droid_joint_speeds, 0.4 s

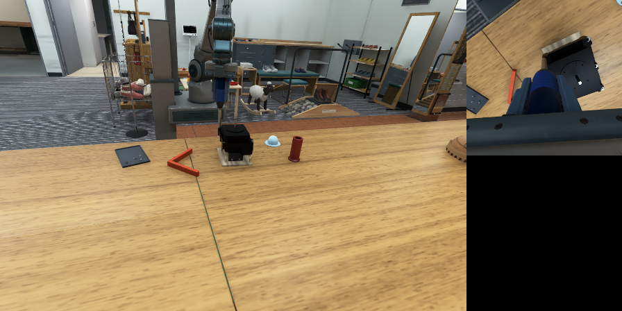R joints 59 20 -40 105 15 60 11, 46 -460 224, 0 0 -100, 90 -44 0, 33. Torso joints 454. Base. Camera -184 -1333 458, 28 84 -47, 95 -29 6

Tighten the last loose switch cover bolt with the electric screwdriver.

[0.00, 0.00, 0.00, 0.01, 0.00, -0.01, 0.00, 0.79, 0.000, 0.000, 0.000, 0.000]
